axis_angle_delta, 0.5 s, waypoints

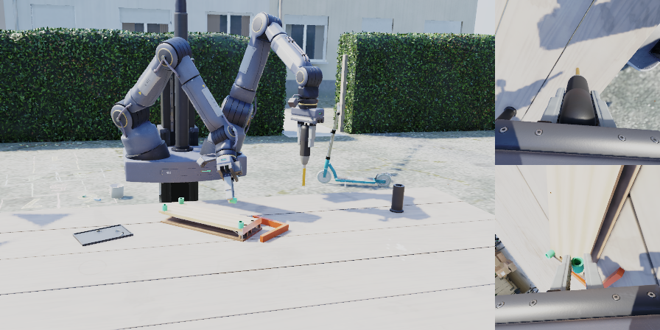R 489 79 86, 64 -5 -77, -69 39 -60, 17. L 374 372 231, 0 0 -100, -88 -47 0, 36. Base. Camera 1891 -265 538, -94 26 -23, 27 96 2

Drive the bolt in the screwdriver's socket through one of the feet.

right position: 2.5 1.7 -0.3; rotation: -0.67 -0.18 0.72 34.9; gripper: 0.9
left position: 0.0 0.0 0.1; rotation: 0.97 0.25 -0.03 0.2; gripper: 2.0
base: 0.0 0.0 0.0
